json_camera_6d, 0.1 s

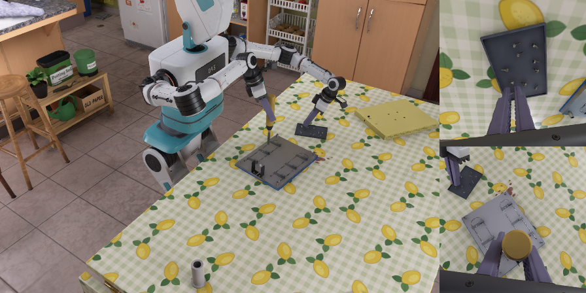R 203 -123 1616, 42 70 57, 6 61 -79, 31. L 417 -113 1982, -38 63 68, -35 58 -73, 8. Base. Camera 1153, -2 -79 -61
{"right": {"position": [0.203, -0.123, 1.616], "rotation": [0.904, -0.369, -0.215, 0.060, 0.608, -0.792], "gripper": 0.031}, "left": {"position": [0.417, -0.113, 1.982], "rotation": [0.856, 0.517, -0.002, -0.353, 0.581, -0.734], "gripper": 0.008}, "base": [0.000, 0.000, 0.000]}

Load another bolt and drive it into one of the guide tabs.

{"right": {"position": [0.203, -0.124, 1.616], "rotation": [0.904, -0.370, -0.215, 0.060, 0.608, -0.792], "gripper": 0.000}, "left": {"position": [0.417, -0.112, 1.983], "rotation": [0.856, 0.516, -0.002, -0.352, 0.580, -0.734], "gripper": 0.009}, "base": [0.000, 0.000, 0.000]}
